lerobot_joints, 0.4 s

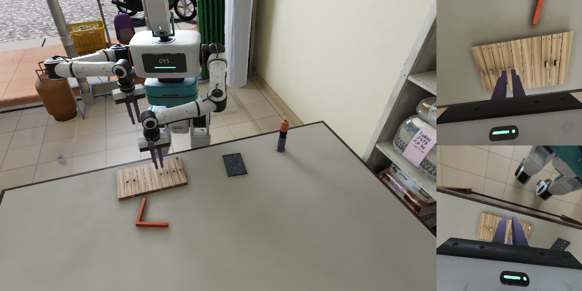R joints 102 40 -87 125 -77 93 60, 340 -130 993, 0 0 -100, -42 91 0, 15. L joints 76 5 -86 74 -104 89 87, 481 -22 839, 1 0 -100, 31 -95 0, 14. Torso joints 355. Base. Camera 1388 282 1761, -75 -2 -66, -2 100 -2
{"right_j1.pos": 101.5, "right_j2.pos": 40.4, "right_j3.pos": -87.5, "right_j4.pos": 124.6, "right_j5.pos": -77.2, "right_j6.pos": 93.1, "right_j7.pos": 59.7, "right_grip.pos": 12, "left_j1.pos": 76.2, "left_j2.pos": 5.3, "left_j3.pos": -85.8, "left_j4.pos": 74.3, "left_j5.pos": -104.4, "left_j6.pos": 89.0, "left_j7.pos": 86.8, "left_grip.pos": 11, "t1.pos": 355.1, "forward.pos": 0.0, "left.pos": 0.0, "turn_left.pos": 0.0}

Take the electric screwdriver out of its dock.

{"right_j1.pos": 101.4, "right_j2.pos": 39.2, "right_j3.pos": -87.4, "right_j4.pos": 123.8, "right_j5.pos": -77.3, "right_j6.pos": 93.1, "right_j7.pos": 59.2, "right_grip.pos": 12, "left_j1.pos": 76.2, "left_j2.pos": 6.4, "left_j3.pos": -85.7, "left_j4.pos": 75.2, "left_j5.pos": -104.4, "left_j6.pos": 89.0, "left_j7.pos": 87.1, "left_grip.pos": 11, "t1.pos": 355.1, "forward.pos": 0.0, "left.pos": 0.0, "turn_left.pos": 1.2}
